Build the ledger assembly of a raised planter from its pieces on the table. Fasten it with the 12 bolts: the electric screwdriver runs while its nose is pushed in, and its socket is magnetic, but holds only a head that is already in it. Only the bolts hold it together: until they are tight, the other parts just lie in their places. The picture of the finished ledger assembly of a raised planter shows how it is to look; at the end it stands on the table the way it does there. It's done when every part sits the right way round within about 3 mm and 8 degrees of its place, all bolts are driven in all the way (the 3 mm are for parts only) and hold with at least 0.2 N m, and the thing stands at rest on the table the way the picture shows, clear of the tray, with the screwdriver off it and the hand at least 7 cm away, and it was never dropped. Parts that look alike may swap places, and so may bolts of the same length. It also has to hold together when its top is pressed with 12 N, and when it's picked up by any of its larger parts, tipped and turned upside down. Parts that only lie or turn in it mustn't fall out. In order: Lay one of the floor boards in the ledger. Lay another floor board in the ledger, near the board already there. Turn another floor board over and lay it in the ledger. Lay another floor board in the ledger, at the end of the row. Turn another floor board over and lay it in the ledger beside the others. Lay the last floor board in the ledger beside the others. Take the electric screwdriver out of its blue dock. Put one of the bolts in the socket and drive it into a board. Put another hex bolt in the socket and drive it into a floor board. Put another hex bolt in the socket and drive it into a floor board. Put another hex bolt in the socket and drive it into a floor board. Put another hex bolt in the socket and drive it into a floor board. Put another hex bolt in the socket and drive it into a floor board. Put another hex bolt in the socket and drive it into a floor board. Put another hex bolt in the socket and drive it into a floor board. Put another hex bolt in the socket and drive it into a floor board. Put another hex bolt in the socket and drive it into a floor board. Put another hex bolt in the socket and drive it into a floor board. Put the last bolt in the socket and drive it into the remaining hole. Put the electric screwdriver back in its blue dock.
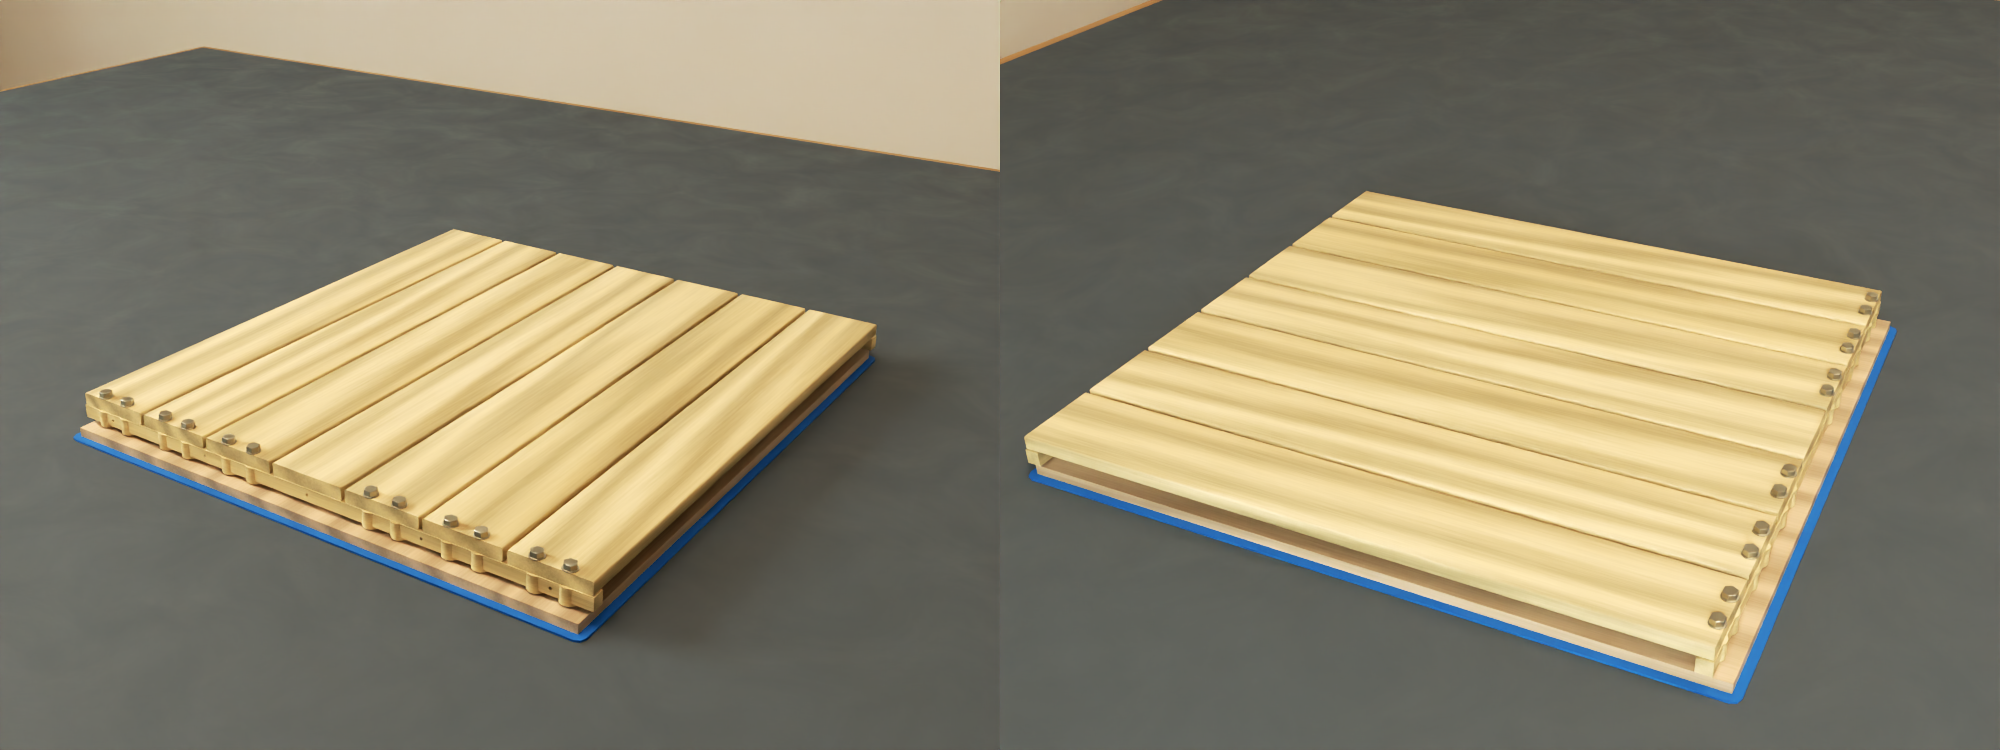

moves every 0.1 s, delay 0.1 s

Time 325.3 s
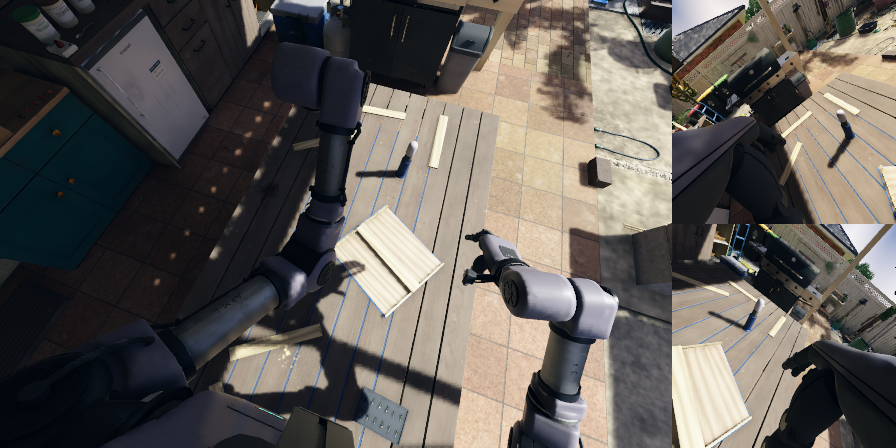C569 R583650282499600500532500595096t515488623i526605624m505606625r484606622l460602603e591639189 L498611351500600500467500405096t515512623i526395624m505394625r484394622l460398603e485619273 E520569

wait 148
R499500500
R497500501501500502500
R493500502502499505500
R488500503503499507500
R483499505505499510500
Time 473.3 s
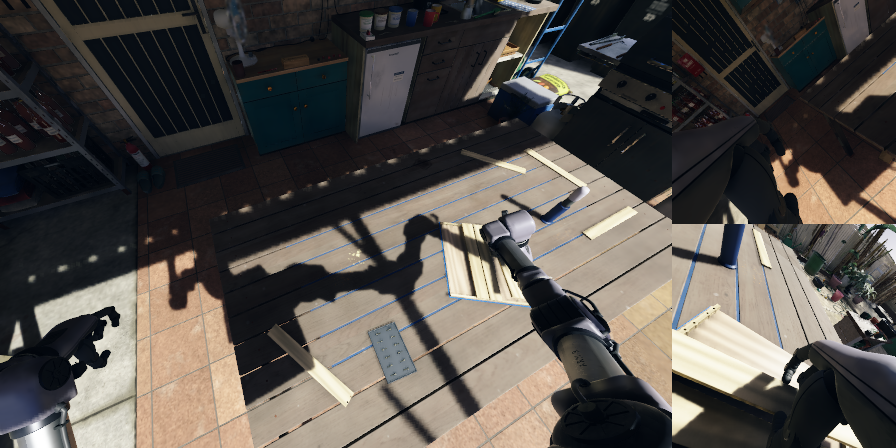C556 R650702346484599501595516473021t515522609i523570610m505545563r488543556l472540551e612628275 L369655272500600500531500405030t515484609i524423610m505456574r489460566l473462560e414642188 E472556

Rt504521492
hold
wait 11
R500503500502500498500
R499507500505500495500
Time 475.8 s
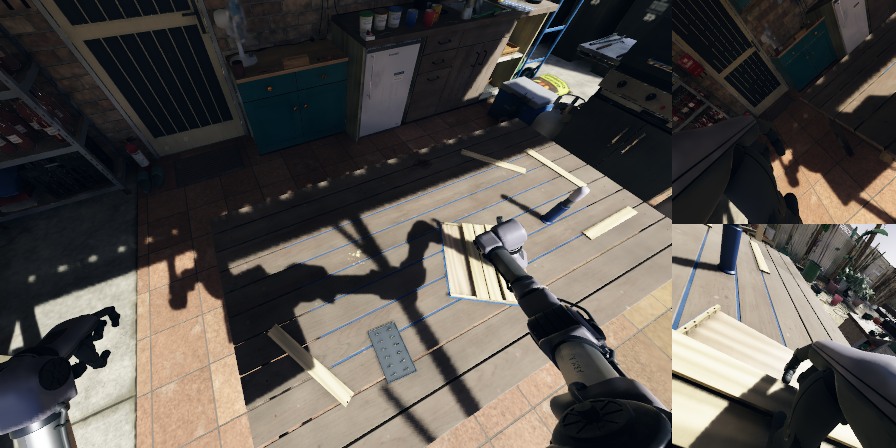C556 R650707346491599509596511474021t515522609i523570610m505545563r488543556l472540551e611632271 L369655272500600500531500405030t516484609i524423610m505456574r489460566l473462560e414642188 E472556

R501503501
R500503501
R500504500
R500504500
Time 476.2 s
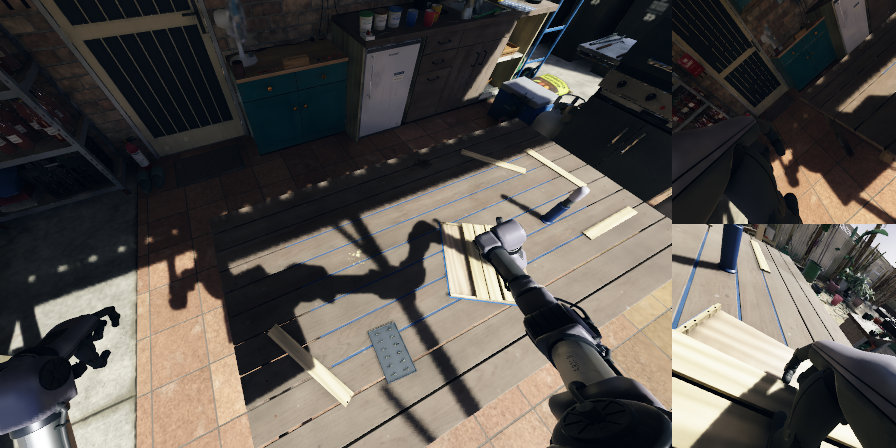C556 R651708347491599509596511474021t515522609i523570610m505545563r488543556l472540551e610632272 L369655272500600500531500405030t516484609i524423610m505456574r489460566l473462560e414642188 E472556

R500500500
hold
R499500499
hold
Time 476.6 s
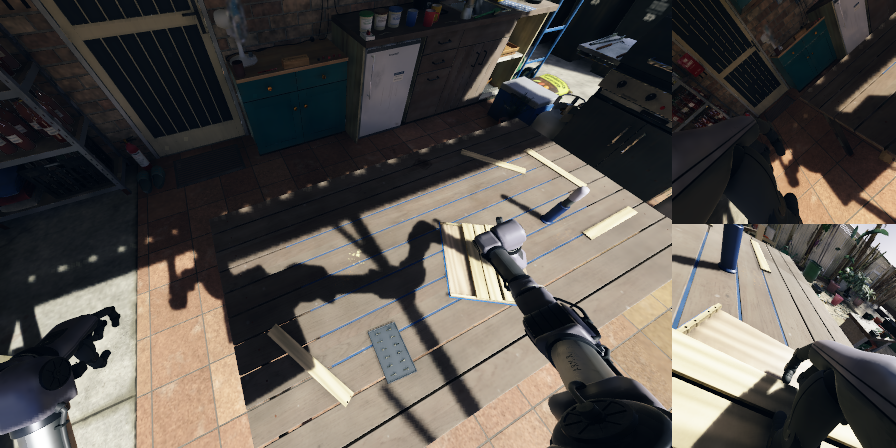C556 R651708347491599509596511474021t515522609i523570610m505545563r488543556l472540551e610632272 L369655272500600500531500405030t516484609i524423610m505456574r489460566l473462560e414642188 E472556

hold
hold
hold
hold
hold
Rt504521492
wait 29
R499499499
R499498498
hold
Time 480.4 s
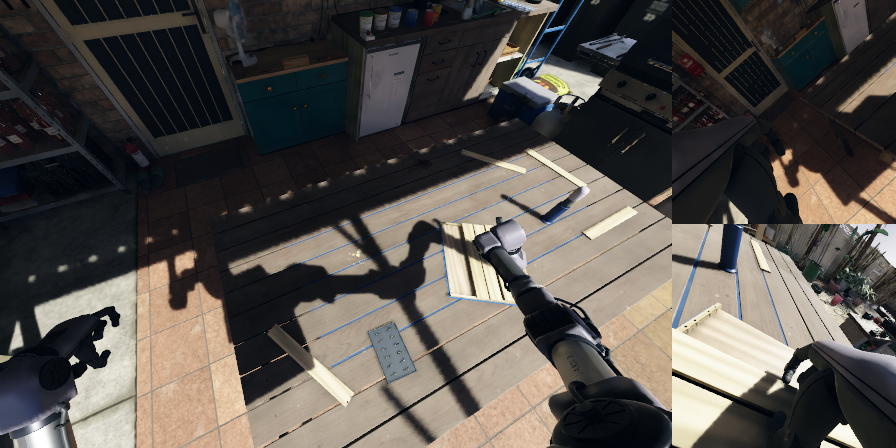C556 R650708347491599509596511474021t515522609i523570610m505545563r488543556l472540551e610632272 L369655272500600500531500405030t515484609i524423610m505456574r489460566l473462560e414642188 E472556

hold
R500500500
hold
hold
hold
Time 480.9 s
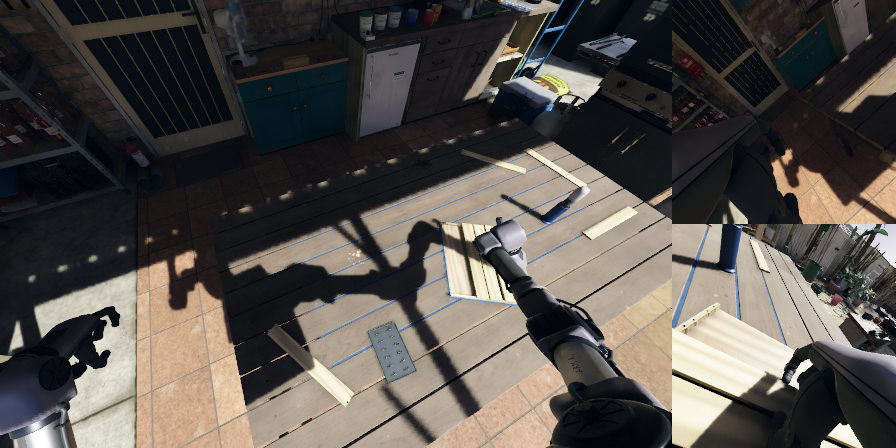C556 R650708346491599509596511474021t515522609i523570610m505545563r488543556l472540551e611632271 L369655272500600500531500405030t516484609i524423610m505456574r489460566l473462560e414642188 E472556

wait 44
R499499500500501500500
hold
hold
R500499500
hold
hold
hold
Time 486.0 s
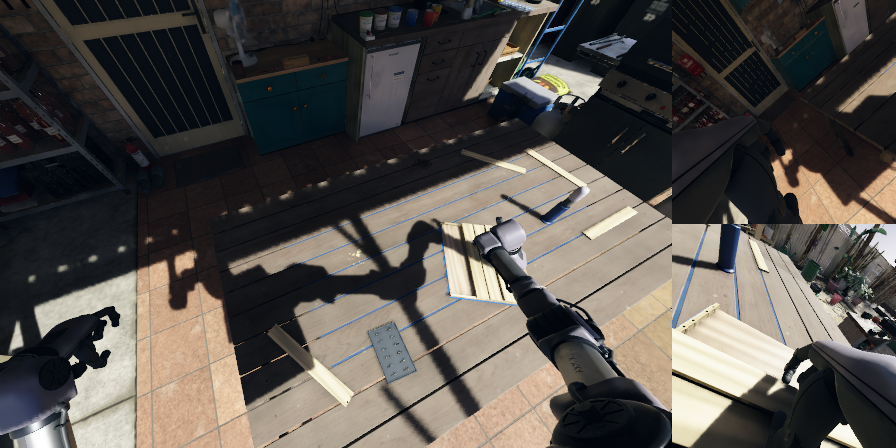C556 R650707346491599509596511473021t515522609i523570610m505545563r488543556l472540551e611632271 L369655272500600500531500405030t516484609i524423610m505456574r489460566l473462560e414642188 E472556

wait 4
R500500500
R500501500
R500502500
R500502500
hold
hold
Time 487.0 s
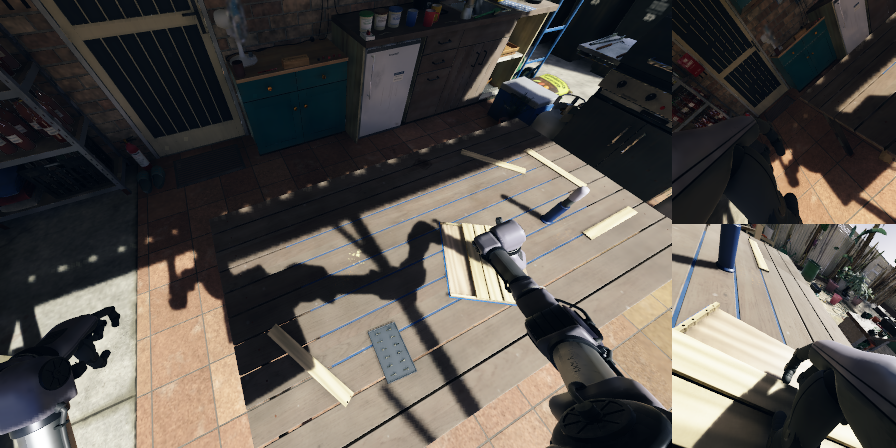C556 R650708346491599509596511473021t515522609i523570610m505545563r488543556l472540551e611632271 L369655272500600500531500405030t515484609i524423610m505456574r489460566l473462560e414642188 E472556

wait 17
Rt505521492
hold
hold
hold
hold
hold
hold
hold
hold
hold
hold
hold
hold
Rt504521492
R500499501
R499498501500501500500
